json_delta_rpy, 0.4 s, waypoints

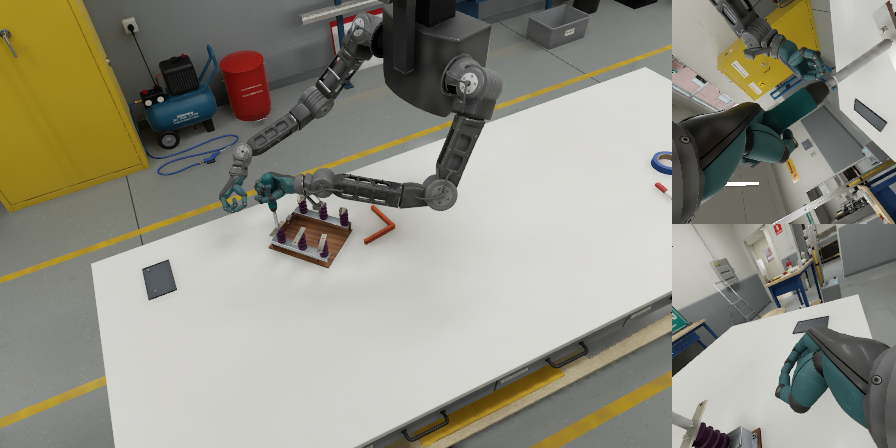R 687 -194 122, 9 83 -55, 99 -12 -2, 0, tips 18 39 106, 19 51 108, 6 43 70, -10 40 62. L 680 -38 298, 100 -4 -4, 4 100 3, 0, tips 35 -63 103, 19 -36 69, 6 -35 69, -9 -32 63. Base. Camera 1086 1089 1340, -37 -60 -71, -80 59 -8

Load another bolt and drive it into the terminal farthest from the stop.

{"right": {"position": {"x": -0.1, "y": 0.5, "z": 0.3}, "thumb": {"thumb_x": 0.1, "thumb_y": 0.9, "thumb_z": -0.9}, "index": {"index_x": 0.1, "index_y": -1.3, "index_z": -0.7}, "middle": {"middle_x": -0.1, "middle_y": 0.2, "middle_z": 0.4}, "ring": {"ring_x": 0.0, "ring_y": 0.0, "ring_z": 0.1}}, "left": {"position": {"x": 1.6, "y": -4.1, "z": -0.2}, "rotation": {"roll": 0.0, "pitch": 0.1, "yaw": -0.3}, "thumb": {"thumb_x": -1.2, "thumb_y": -2.0, "thumb_z": -0.8}, "index": {"index_x": 0.5, "index_y": -8.0, "index_z": -12.0}, "middle": {"middle_x": -0.6, "middle_y": -10.7, "middle_z": -9.8}, "ring": {"ring_x": -0.3, "ring_y": -8.0, "ring_z": -10.0}}}
